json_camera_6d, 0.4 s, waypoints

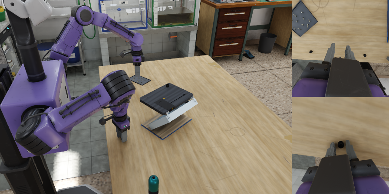R -121 204 1175, 1 84 55, 58 44 -69, 34. L -53 -151 1441, 1 84 54, 9 54 -84, 34. Base. Camera 827, -1 -84 -55
{"right": {"position": [-0.121, 0.204, 1.175], "rotation": [0.818, -0.325, 0.475, 0.575, 0.444, -0.687], "gripper": 0.034}, "left": {"position": [-0.053, -0.151, 1.441], "rotation": [0.996, -0.060, 0.067, 0.089, 0.540, -0.837], "gripper": 0.034}, "base": [0.000, 0.000, 0.000]}

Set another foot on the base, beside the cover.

{"right": {"position": [-0.121, 0.204, 1.175], "rotation": [0.818, -0.325, 0.475, 0.575, 0.443, -0.688], "gripper": 0.034}, "left": {"position": [-0.179, -0.164, 1.577], "rotation": [0.879, -0.265, 0.395, 0.476, 0.475, -0.740], "gripper": 0.034}, "base": [0.000, 0.000, 0.000]}
